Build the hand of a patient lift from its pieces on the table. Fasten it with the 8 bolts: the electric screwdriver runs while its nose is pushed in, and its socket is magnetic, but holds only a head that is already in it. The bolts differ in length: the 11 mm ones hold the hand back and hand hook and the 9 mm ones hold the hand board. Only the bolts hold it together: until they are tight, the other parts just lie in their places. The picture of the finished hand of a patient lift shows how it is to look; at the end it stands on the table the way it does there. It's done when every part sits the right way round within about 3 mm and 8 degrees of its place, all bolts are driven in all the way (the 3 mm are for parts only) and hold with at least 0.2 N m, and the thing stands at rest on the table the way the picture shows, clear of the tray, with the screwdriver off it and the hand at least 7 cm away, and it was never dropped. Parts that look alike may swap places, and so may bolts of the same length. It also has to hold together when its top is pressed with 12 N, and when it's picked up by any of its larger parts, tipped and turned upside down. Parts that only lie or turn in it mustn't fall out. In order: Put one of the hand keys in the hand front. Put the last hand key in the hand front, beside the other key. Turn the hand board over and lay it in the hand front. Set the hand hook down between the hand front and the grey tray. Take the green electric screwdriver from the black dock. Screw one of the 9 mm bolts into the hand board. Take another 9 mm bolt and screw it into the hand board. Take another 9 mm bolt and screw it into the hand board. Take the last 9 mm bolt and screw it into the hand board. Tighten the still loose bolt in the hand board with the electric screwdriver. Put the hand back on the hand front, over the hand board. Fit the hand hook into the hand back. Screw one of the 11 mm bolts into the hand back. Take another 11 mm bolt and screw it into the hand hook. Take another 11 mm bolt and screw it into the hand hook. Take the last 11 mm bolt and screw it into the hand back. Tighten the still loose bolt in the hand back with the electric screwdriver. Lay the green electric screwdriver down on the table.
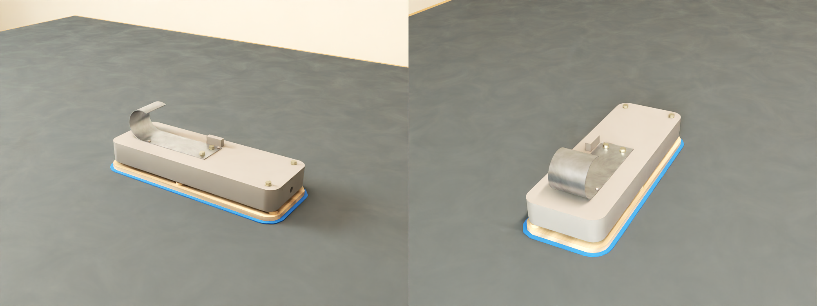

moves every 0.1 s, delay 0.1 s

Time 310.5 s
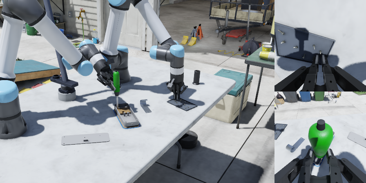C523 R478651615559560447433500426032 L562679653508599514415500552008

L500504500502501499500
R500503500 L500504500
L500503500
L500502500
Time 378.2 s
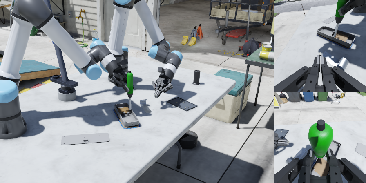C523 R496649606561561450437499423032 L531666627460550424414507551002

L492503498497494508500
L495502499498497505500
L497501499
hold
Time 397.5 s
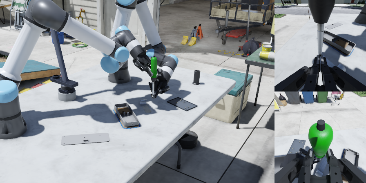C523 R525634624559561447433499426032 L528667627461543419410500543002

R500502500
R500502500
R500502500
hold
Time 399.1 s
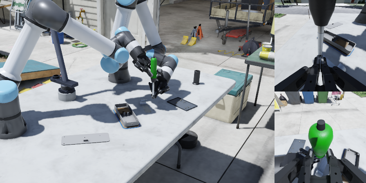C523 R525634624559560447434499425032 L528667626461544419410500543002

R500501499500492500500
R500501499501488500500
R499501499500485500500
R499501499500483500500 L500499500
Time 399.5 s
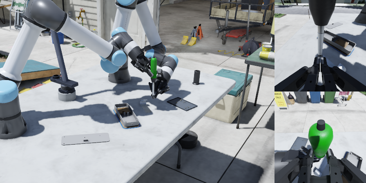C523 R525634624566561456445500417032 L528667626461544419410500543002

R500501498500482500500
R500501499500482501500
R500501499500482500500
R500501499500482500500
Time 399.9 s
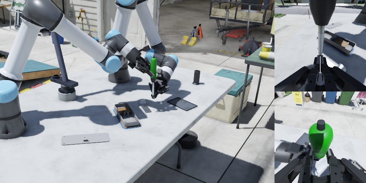C523 R525634624575561475469499405032 L528667626461544419410500543002

R500501498500482500500
R500501498500481500500
R500501498500481500500
R501501499500482501500
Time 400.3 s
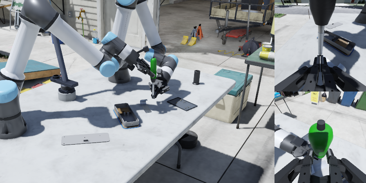C523 R525634623580560496496499400032 L528667626461544419410500543002

R501501499500482501500
R500501499500482500500
R500501499500482500500
R500501499500484500500
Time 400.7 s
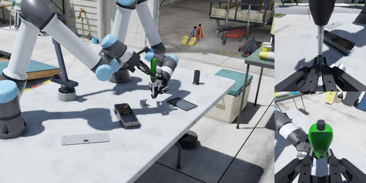C523 R525634623578561517522499403032 L528667626461544419410500543002

R500501499500488500500
hold
R500501500500500500500
R500501500500504500500
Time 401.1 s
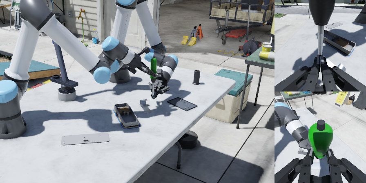C523 R525634623575561528536499407032 L528667626461544419410500543002

R500502500500507501500
R501502500500508501500
R500501500499506500500
R500500500500504500500
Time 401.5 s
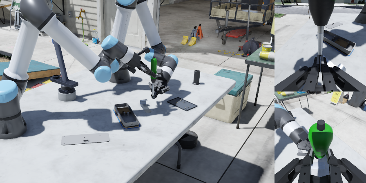C523 R525635623577561521527499404032 L528667626461544419410500543002

hold
R500500500500501500500
hold
hold
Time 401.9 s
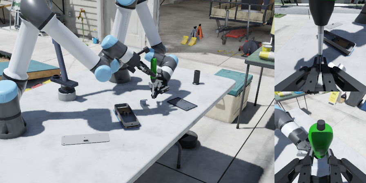C523 R525634623577561519524499403032 L528667626461543419410500543002

hold
R501500500
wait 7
R500500500500502500500
R500500501500505499500
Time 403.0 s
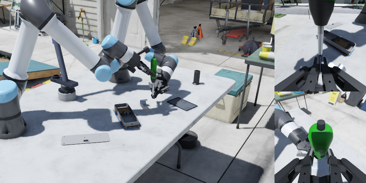C523 R525634623577561519524499403032 L528667626461543419410500543002

R500500501499509499500
R500500501500513500500
R500500501500516500500
R500499501500518500500
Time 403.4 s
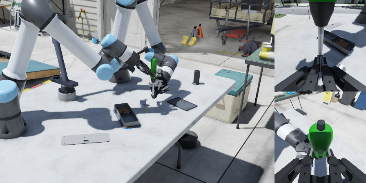C523 R525635623579561508511499401032 L528667626461543419410500543002

R500499501500519499500
R500499501500519499500
R500499501500519499500
R500499501500519500500
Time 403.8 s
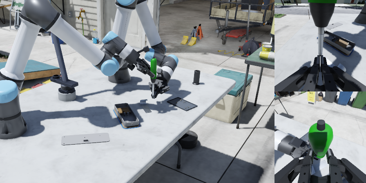C523 R525635623578561486483499401032 L528667626461543419410500543002

R500499501500519500500
R500499501500519499500
R501499501500518499500
R501499501500518500500
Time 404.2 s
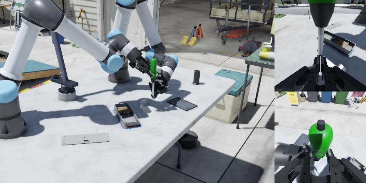C523 R525635624570561462452499412032 L528667626461543419410500543002

R501499501500519499500
R500499501500518499500
R500499501500515499500
R501499501500512499500
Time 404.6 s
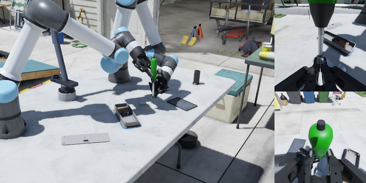C523 R525635624558561446432499426032 L528667626461543419410500543002

R501499500500507499500
R500499500500501499500
R500499500500495499500
R500499500500492500500
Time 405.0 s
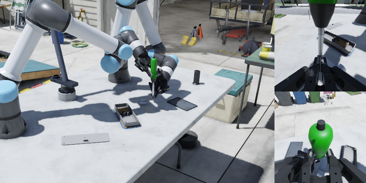C523 R525635624552561440425499434032 L528667626461543419410500543002

R500499500500492500500
R500499500500494499500
R500499500500497499500
R500499500500499499500
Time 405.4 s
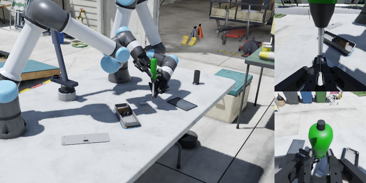C523 R525635624558561446432499427032 L528667626461543419410500543002

hold
hold
hold
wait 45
L500501500500500500506
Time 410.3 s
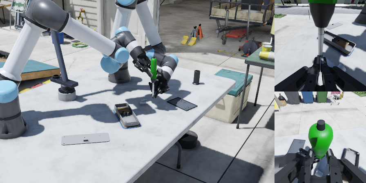C523 R525635624558561446433499426032 L528667626461543419410500543002

hold
hold
hold
R499499500
R497496500
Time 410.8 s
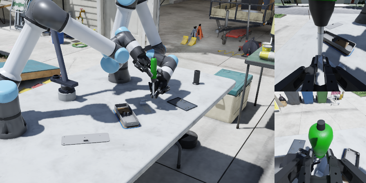C523 R525635624559560446433500426032 L528667626461543419410500543012

R491493499 L501499501
R481494497 L503497505500501500500
R472498495500500501500 L507495508501502499500
R463505495 L512494510502504497500
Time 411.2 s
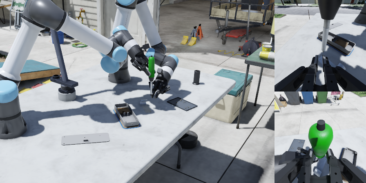C523 R521633624559560447433500426032 L529666627461543419410500544012

R457511494 L516494510504506494500
R456516494 L520495507505509492500
R460518494 L522496504506512490500
R467519494 L523499501506513489500
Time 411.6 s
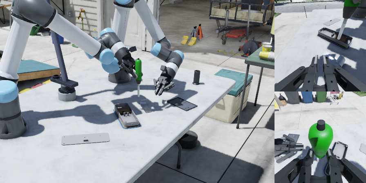C523 R504637621559561447433500425032 L535664631458550424414505551012

R474519496 L524500499507513489518
R483516497 L523501499507514489500
R492512498 L523502499506514489500
R497508499 L524503499506514489500
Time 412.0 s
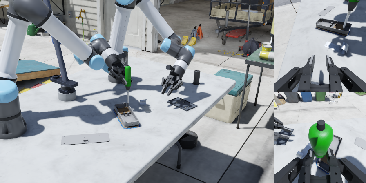C523 R492645619559561447433500426032 L546664632453564439428512568030

R499503500 L524504500507514489500
R500501500 L523505499506515490500
L523506499506515490500
L523506500506515491500
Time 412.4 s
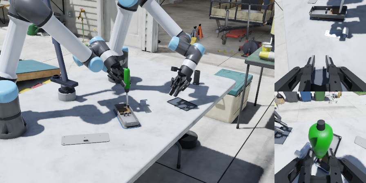C523 R491647619558561446433499426032 L556666632452576456447515583030

L523505500506515491500
L523506500506516491500
L523507499507516492500
L523508499507516493500
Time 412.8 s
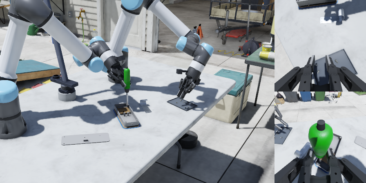C523 R491647619558561446433499426032 L566668632455585474470513595030

L521510499506516493500
L521511499506516493500
L519512499506515493500
L516512500505512494500
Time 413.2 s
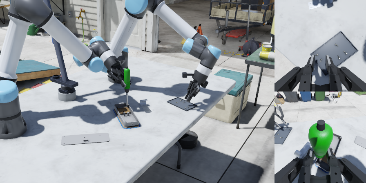C523 R491647619558561447433499426032 L576672631460591493495506600030

L511512499503508496500
L507510499502505497500
L503507500
hold
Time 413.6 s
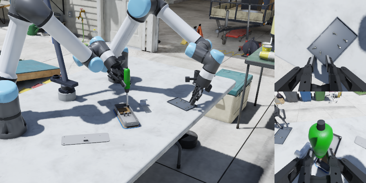C523 R491647619558561447433499426032 L581677631465594503509500600030

hold
hold
hold
hold
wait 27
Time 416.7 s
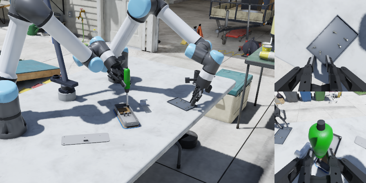C523 R491647619558561447433499426032 L582678631466594503510500600030

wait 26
L501500500
hold
L500500500
hold
hold
hold
hold
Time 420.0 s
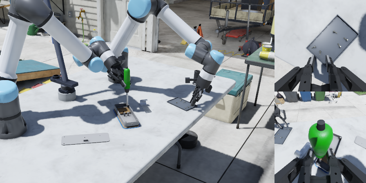C523 R491648619558561447433499426032 L582678631466594503510500600030

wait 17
R500500500
R500502500
R500503500
R500503500
R500503500
R500503500
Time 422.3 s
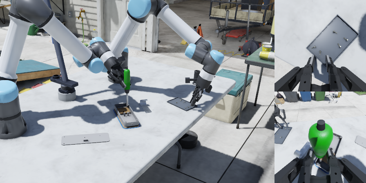C523 R491649619558561447433500426032 L582678631466594503510500600030

R500503500
R500502500
R500502500
R500501500
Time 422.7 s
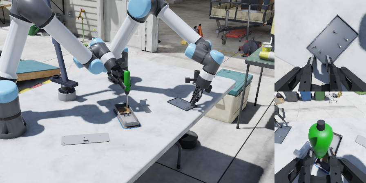C523 R491650619558561447433499426032 L582678631466594503510500600030

R500501500
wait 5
R500501500
hold
R499500499
hold
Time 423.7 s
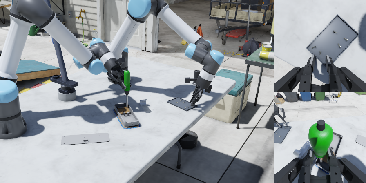C523 R491650619558561446433499426032 L582678631466594503510500600030

R500501499
R501501499
R502501499
R502500500
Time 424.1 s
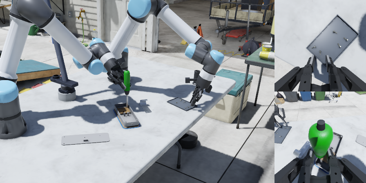C523 R491650619558561447433500426032 L582678631466594503510500600030

hold
R501500501
R500501502
hold
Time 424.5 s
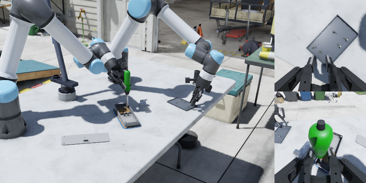C523 R492650619558561446433499426032 L582678631466594503510500600030

R499500501
R498500500
R498501499
R499501498
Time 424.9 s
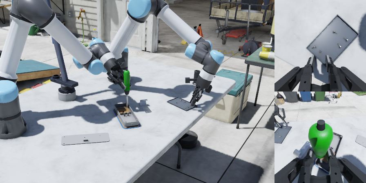C523 R491650619559560446433500426032 L582678631466594503510500600030

hold
hold
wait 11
L500500500500501500479
L500500500500501498500
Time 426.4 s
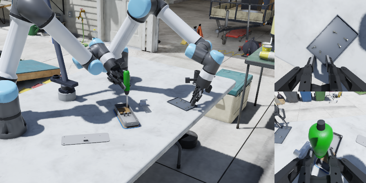C523 R491650619559561447433500426032 L582678631466594503510500600029

L500500500500500496500
R500500500 L499500500499500493500
L498501500498500490500
R501501501 L498501500498501486500
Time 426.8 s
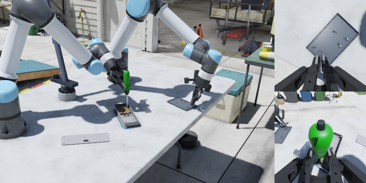C523 R491650619559561447433500426032 L582678631471596503510500599008

L498501500498501484500
R501501501 L498501500498501483500
L498501501498501482500
R500502500 L498501500498501481500
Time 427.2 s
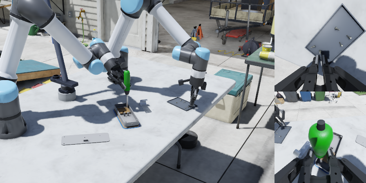C523 R491650619558561446433499426032 L581679631493600501512500599008

L498501500498500482500
R500503500 L498501500498500483500
L498502500498501484500
R500503500 L499502500498501487500
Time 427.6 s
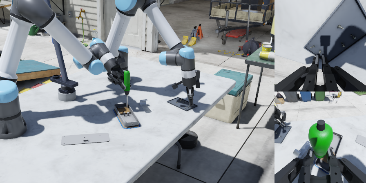C523 R491651619559561446433499426032 L580679631520598498512500599008

L499503500499501490500
R500503500 L499504501500500494500
L499504500500500497500
L500504500
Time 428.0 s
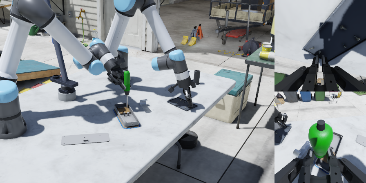C523 R491651619559561446433499426032 L580680632535594496513500599008

R501503500 L500504500
hold
R500503500 L500501500
hold
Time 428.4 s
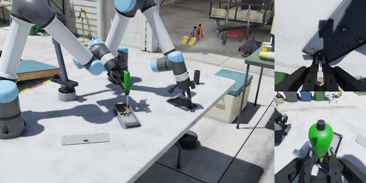C523 R491651619558561446433499426032 L580681632535594496514500599008

L500501500
hold
R500503500
hold
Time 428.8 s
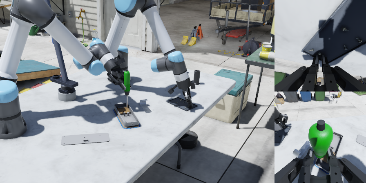C523 R491651619559561446433499426032 L580681632535594496514500599008

hold
R501503500
hold
R500503500
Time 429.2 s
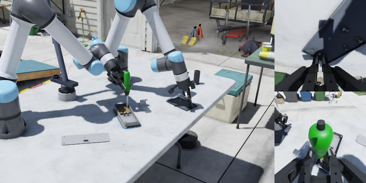C523 R491652619558561446433499426032 L580681632535594496514500599008

R500503500
hold
hold
R500503500
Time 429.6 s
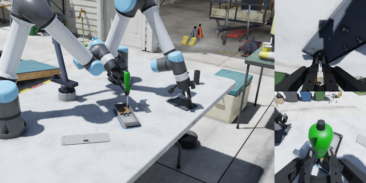C523 R491652619559561446433499426032 L580681632535594496514500599008

hold
hold
hold
hold
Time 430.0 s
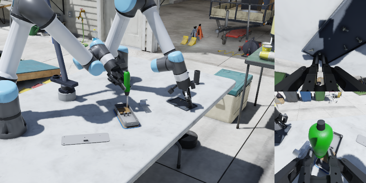C523 R491652619559561446433499426032 L580681632535594496514500599008

R501503500
hold
R500503500
hold
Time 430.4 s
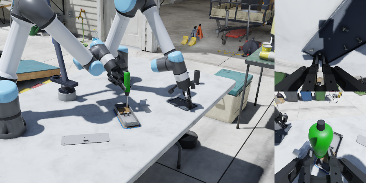C523 R491652619559561446433499426032 L580681632535594496514500599008

hold
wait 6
R500502500501499500500
R500501500501498500500
R500500500501498500500
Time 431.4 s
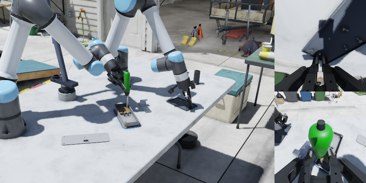C523 R491652619559561447434499425032 L580681632535594496514500599008

R500499501500497500500
R500499501500497500500
R500500500501498500500
hold
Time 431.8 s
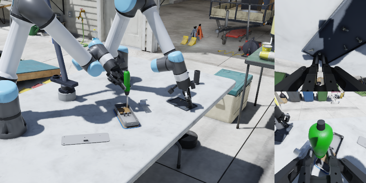C523 R491651619561560449436499423032 L580681632535594496514500599008

hold
hold
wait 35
L500501500500500500495
hold
